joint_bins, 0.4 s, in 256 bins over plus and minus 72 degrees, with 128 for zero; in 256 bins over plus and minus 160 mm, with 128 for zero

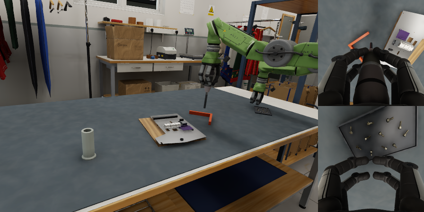R joints 6 26 32 28 32 -100 -85, 629 -247 31, 5 2 -100, -34 94 0, 6, tips 18 -11 130, 18 11 131, -18 11 131, -18 -10 130. L joints 9 10 67 36 61 -149 -29, 573 272 219, 0 0 -100, -15 99 0, 8, tips 20 11 144, 18 -13 145, -18 -14 145, -18 15 145. Torso joints 727. Base. Camera -129 989 404, 81 -50 -31, -51 -86 6

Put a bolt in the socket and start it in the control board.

128 130 125 127 127 131 127 12 128 128 128 128 128 128 128 128 128 128 128 128 128 128 128 128 128 128 128 0 128 128 128 128 128 128 128 128 128 128 128 128 128 128 128 128
